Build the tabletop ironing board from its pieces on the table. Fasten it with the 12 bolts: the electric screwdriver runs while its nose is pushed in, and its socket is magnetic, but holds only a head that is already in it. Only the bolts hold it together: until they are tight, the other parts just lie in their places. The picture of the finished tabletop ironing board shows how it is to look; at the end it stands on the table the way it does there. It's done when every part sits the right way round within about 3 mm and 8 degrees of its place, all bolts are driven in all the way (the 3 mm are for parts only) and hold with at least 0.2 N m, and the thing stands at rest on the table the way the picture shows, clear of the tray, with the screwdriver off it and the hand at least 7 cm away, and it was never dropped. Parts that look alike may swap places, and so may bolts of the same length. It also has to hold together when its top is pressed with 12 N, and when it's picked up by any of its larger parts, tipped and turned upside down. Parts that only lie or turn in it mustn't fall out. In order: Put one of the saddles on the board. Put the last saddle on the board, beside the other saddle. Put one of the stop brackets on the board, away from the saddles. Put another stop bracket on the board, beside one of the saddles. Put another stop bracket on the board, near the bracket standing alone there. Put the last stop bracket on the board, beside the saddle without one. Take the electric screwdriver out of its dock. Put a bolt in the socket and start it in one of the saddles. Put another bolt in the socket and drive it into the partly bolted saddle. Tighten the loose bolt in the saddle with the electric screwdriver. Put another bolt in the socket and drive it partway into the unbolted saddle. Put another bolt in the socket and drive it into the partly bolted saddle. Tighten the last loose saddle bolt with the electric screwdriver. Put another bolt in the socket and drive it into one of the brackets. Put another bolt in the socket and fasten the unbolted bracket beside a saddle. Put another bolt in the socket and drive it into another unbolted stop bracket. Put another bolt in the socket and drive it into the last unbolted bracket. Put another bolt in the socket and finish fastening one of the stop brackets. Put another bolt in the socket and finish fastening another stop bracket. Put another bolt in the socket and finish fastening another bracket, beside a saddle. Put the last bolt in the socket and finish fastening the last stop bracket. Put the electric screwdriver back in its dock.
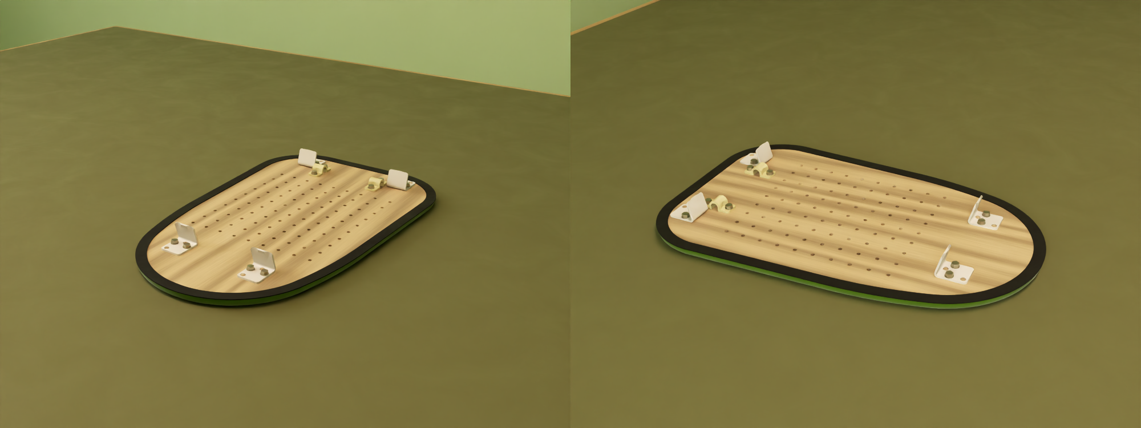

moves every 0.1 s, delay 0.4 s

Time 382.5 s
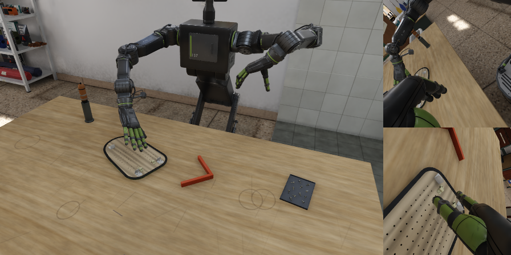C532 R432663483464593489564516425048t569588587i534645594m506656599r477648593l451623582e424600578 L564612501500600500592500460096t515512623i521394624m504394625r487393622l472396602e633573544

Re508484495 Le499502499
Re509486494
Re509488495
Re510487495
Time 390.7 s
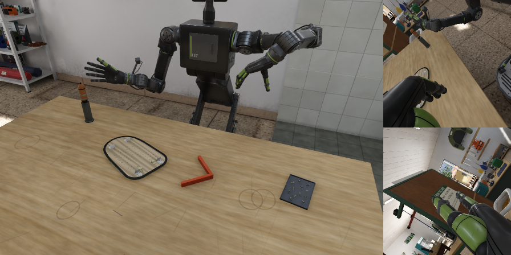C532 R387617555437478425424494565048t569588587i534645594m506656599r477648593l451623582e452669636 L564612501500600500592500460096t515512623i521394624m504394625r487393622l472396602e632573544

R487521497
R494511497500500499500
R498503499
hold
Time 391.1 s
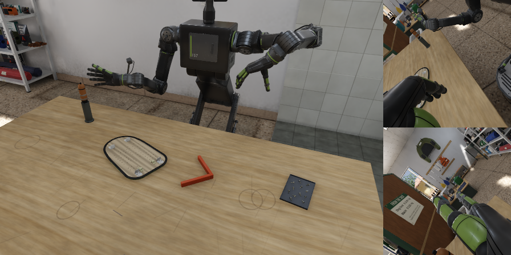C532 R376631564420499440440500580048t569588587i534645594m506656599r477648593l451623582e453669633 L564612501500600500592500460096t515512623i521394624m504394625r487393622l472396602e632573544

hold
hold
hold
hold
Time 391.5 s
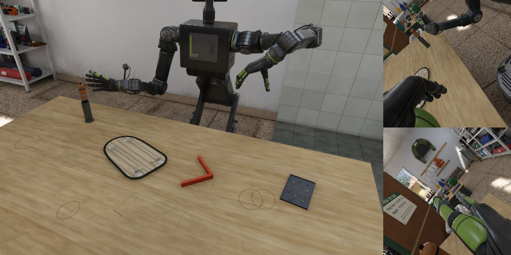C532 R374636563419500441441500581048t569588587i534645594m506656599r477648593l451623582e453669633 L564612501500600500592500460096t515512623i521394624m504394625r487393622l472396602e632573544

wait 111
Re489498505
Re474493511
Re466489513
Re464486512
Re465483511
Re466481509
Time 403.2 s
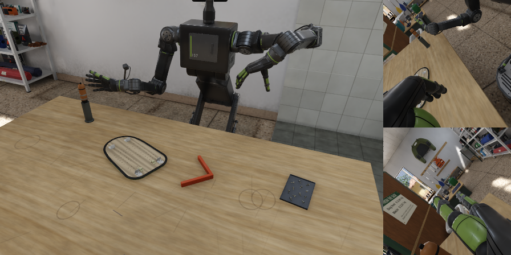C532 R374636562419500441441500581048t569588587i534645594m506656599r477648593l451623582e448667635 L565612501500600500592500460096t515512623i521394624m504394625r487393622l472396602e632573544

Re467479507
Re469478505
Re478484503
hold
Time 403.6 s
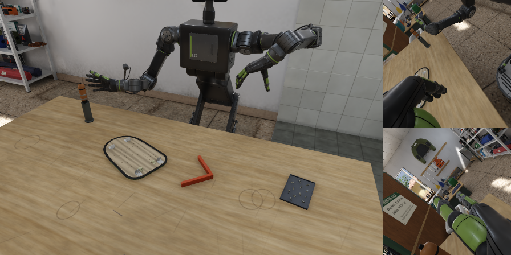C532 R374636563419500441441500581048t569588587i534645594m506656599r477648593l451623582e433661641 L564612501500600500592500460096t515512623i521394624m504394625r487393622l472396602e632573544

hold
hold
hold
hold
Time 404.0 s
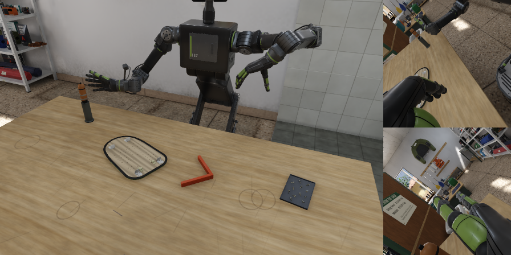C532 R374636563419500441441500581048t569588587i534645594m506656599r477648593l451623582e424654642 L564612501500600500592500460096t515512623i521394624m504394625r487393622l472396602e632573544

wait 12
R499499501
R495499496
R490499490
R487498485
R486497483
R486498481
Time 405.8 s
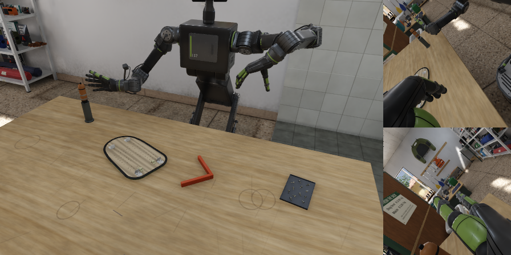C532 R373636562419500441441500581048t569588587i534645594m506656599r477648593l451623582e424654642 L564612501500600500592500460096t515512623i521394624m504394625r487393622l472396602e632573544

R487500480e498495479
R489500481
R491499485
R494499491
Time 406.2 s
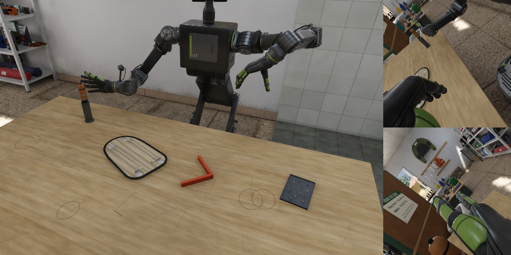C532 R368635556419500441441500581048t569588587i534645594m506656599r477648593l451623582e424654634 L564612501500600500592500460096t515512623i521394624m504394625r487393622l472396602e632573544

hold
R500499501
hold
hold
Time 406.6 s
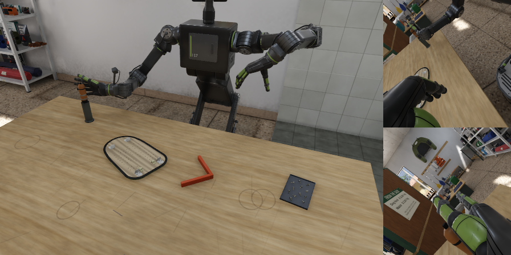C532 R363635548419500441441500581048t569588587i534645594m506656599r477648593l451623582e423652627 L564612501500600500592500460096t515512623i521394624m504394625r487393622l472396602e632573544

hold
hold
hold
R499499500
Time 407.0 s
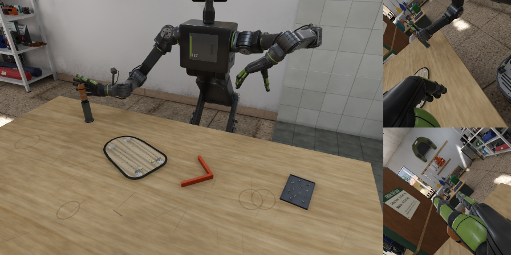C532 R363635547419500441441500581048t569588587i534645594m506656599r477648593l451623582e423652627 L564612501500600500592500460096t515512623i521394624m504394625r487393622l472396602e632573544

R499500498
R499500496
R498500496
R498499496
R499499496
R499499496
R498500497
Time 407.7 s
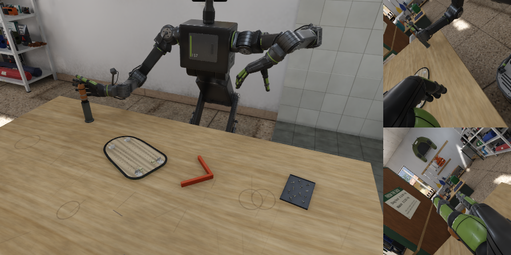C532 R362635546419500441441500581048t569588587i534645594m506656599r477648593l451623582e423652626 L564612501500600500592500460096t515512623i521394624m504394625r487393622l472396602e632573544

R498500497
R498499497
R499498498
R500499501l499500500
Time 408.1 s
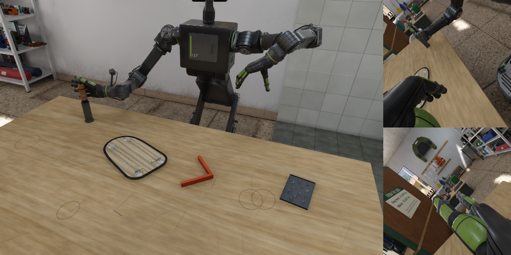C532 R361635544419500441441500581048t569588587i534645594m506656599r477648593l451623582e424652624 L564612501500600500592500460096t515512623i521394624m504394625r487393622l472396602e632573544

hold
hold
hold
hold
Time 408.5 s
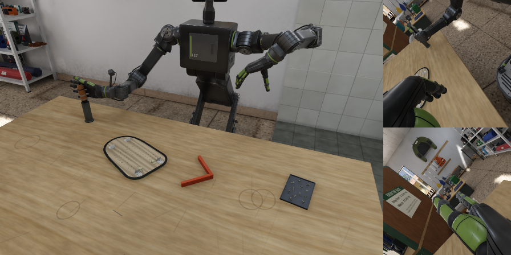C532 R361635543419501441441500581048t569588587i534645594m506656599r477648593l451624582e424651623 L564612501500600500592500460096t515512623i521394624m504394625r487393622l472396602e632573544

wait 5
Rt500501499i499494506m500499501
Rt499503497i494473517m500482515r501491509l501498503
Rt497505495i491450515m499454520r505468520l506484513
Rt495506496i491446502m499441512r508444516l511464517
R500499501t496504497i495467494m499453498r507448501l514456507
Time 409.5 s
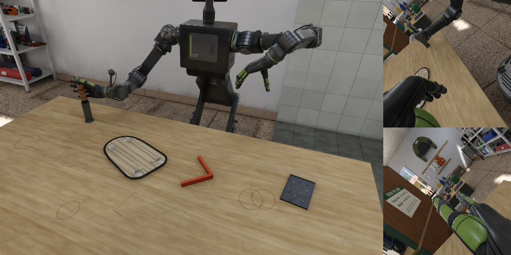C532 R361636543419501441441500581048t569588587i534645595m506656599r477648593l450624582e424651623 L564612501500600500592500460096t515512623i521394624m504394625r487393622l472396602e632573544

Rm500476494r504468494l510464496
Rt499501499i500495497r502488496l507477492
Rm500495496r501493498l504486494
Rt501501499m500497497l503489495
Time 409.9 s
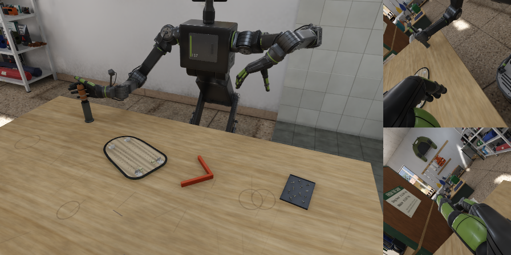C532 R361636543419501441441500581000t565593582i524589610m505601619r484602614l459598598e424651623 L564612501500600500592500460096t515512623i521394624m504394625r487393622l472396602e632573544

Rl502492496
hold
Ri499488493m500486493r501487492l501496498
R501498500i499487493m500486492l500499500
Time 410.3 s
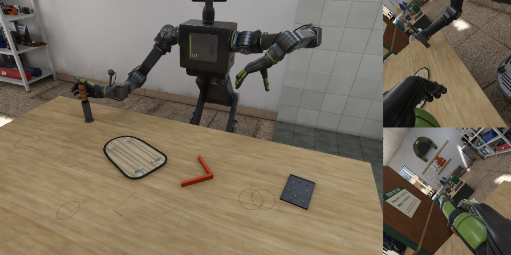C532 R360636544420501441441499580000t564595581i523580605m505585612r487580607l468570590e424651624 L564612501500600500592500460096t515512623i521394624m504394625r487393622l472396602e632573544

R500498500499501501500i499488492m500486492r500488492l500500501
R500498499i500490491m500489490r500489490
R500497499499500501500i500491491m500490490r500490490
R500497499499500501500i500492490m500491489r500492489l500499500
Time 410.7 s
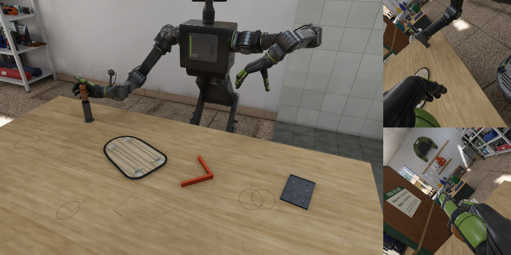C532 R360636544420501440440499580000t565596580i523573601m505576607r488570602l469567589e424651624 L564612501500600500592500460096t515512623i521394624m504394625r487393622l472396602e632573544

R500497499i500501502m500493489r500502502
R500497499499501501500m500493489
R500497499499500502500i500499499m500499499r501499499l501495496
R500498500i500498498m500499499r501498498
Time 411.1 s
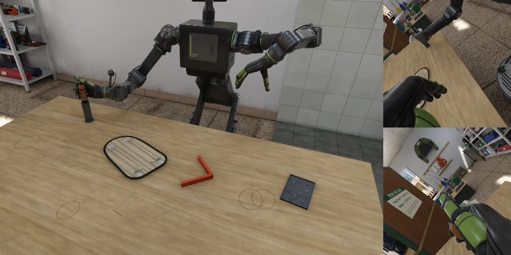C532 R360636544420499440440498580000t565596580i522560591m505561595r488557590l469568591e423651624 L564612501500600500592500460096t515512623i521394624m504394625r487393622l472396602e632573544

Ri500498498m500499498r500498498
R500498500499501501500i500498497r500498497l500496498
R500498500500501502500i500497497
R500498500i500497497m500499497r500498497l500496498
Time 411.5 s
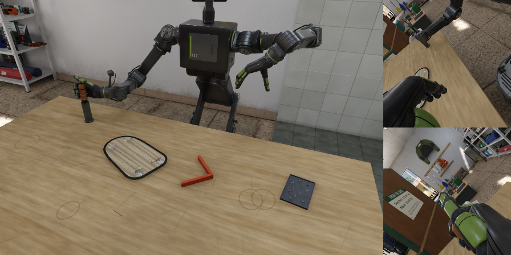C532 R359635544420498440440497580000t565596580i522560591m505555588r488557590l469566589e423651624 L564612501500600500592500460096t515512623i521394624m504394625r487393622l472396602e632573544

R499498500499500501500i500498497m500499497r500498497
R498498500499500501500i500498497m500499497l501497498
R498498500m500499497r500498498
R498497501499501502500i500498497m500499497r500498498
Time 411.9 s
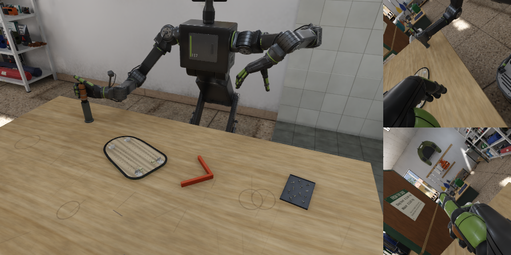C532 R359635544420497441441495580000t565596580i522557589m505553587r488555588l469564588e423651624 L564612501500600500592500460096t515512623i521394624m504394625r487393622l472396602e632573544

R497497501m500499497
R497497501500500502500i499498497m500499497r500499498
R497498501500500502500m500499497r500499498
R497498501m500499497r500499498
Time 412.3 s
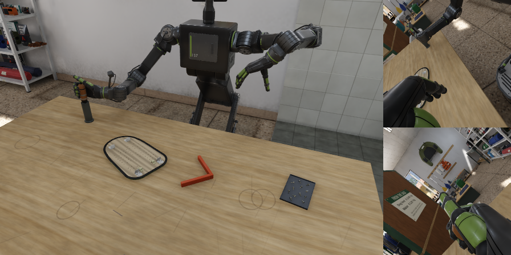C532 R358635544420496440441495580000t565596580i523555587m505551586r488553586l469562587e423651625 L564612501500600500592500460096t515512623i521394624m504394625r487393622l472396602e632573544

R497497502500500502500i500498497m500499497r500499498l500499499
R496497502500500503500m500499497r500499498
R496497501m500499496r500499498l500499499
R497498501i500498497r500499498l500499499
